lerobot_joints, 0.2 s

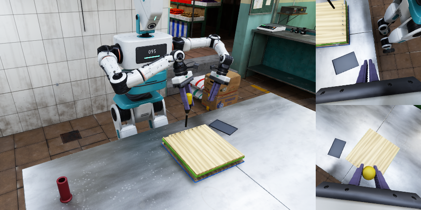R joints 80 11 -69 99 65 -100 55, 480 33 989, 31 14 -94, 42 -91 0, 37. L joints 76 91 -86 121 -77 72 -64, 330 334 888, 1 -34 -94, -100 0 0, 6. Torso joints 354. Base. Camera 1297 -651 1555, -75 46 -47, 51 86 2
{"right_j1.pos": 79.7, "right_j2.pos": 11.0, "right_j3.pos": -68.7, "right_j4.pos": 99.0, "right_j5.pos": 65.0, "right_j6.pos": -99.8, "right_j7.pos": 55.5, "right_grip.pos": 29, "left_j1.pos": 76.4, "left_j2.pos": 91.4, "left_j3.pos": -85.8, "left_j4.pos": 121.0, "left_j5.pos": -76.8, "left_j6.pos": 72.1, "left_j7.pos": -64.0, "left_grip.pos": 5, "t1.pos": 353.6, "forward.pos": 0.0, "left.pos": 0.0, "turn_left.pos": 0.0}

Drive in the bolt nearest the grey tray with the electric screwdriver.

{"right_j1.pos": 81.0, "right_j2.pos": 4.1, "right_j3.pos": -70.7, "right_j4.pos": 93.1, "right_j5.pos": 64.8, "right_j6.pos": -97.5, "right_j7.pos": 53.0, "right_grip.pos": 21, "left_j1.pos": 76.4, "left_j2.pos": 91.5, "left_j3.pos": -85.8, "left_j4.pos": 121.0, "left_j5.pos": -76.7, "left_j6.pos": 72.1, "left_j7.pos": -64.1, "left_grip.pos": 6, "t1.pos": 353.5, "forward.pos": 0.0, "left.pos": 0.0, "turn_left.pos": 0.0}
